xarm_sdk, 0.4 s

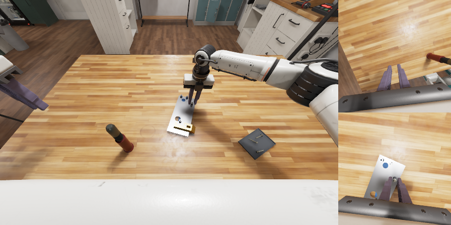R 550 -129 52, 0 1 -100, -3 -100 -1, 20. L 380 442 232, 0 0 -100, -14 -99 0, 20. Base. Head 0 55. Camera 142 0 530, 57 0 -82, 0 -100 0
right.set_servo_cartesian([549.8, -129.4, 51.6, -179.4, 0.0, -1.8])
right.set_gripper_position(132)
left.set_servo_cartesian([380.5, 441.9, 232.1, 180.0, 0.1, -8.1])
left.set_gripper_position(135)
base.move(0.0, 0.0, 0.0)
head.move(0.0, 55.0)

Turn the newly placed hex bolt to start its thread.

right.set_servo_cartesian([549.6, -129.5, 51.8, -179.4, 0.0, -1.8])
right.set_gripper_position(46)
base.move(-0.2, 0.0, 0.0)
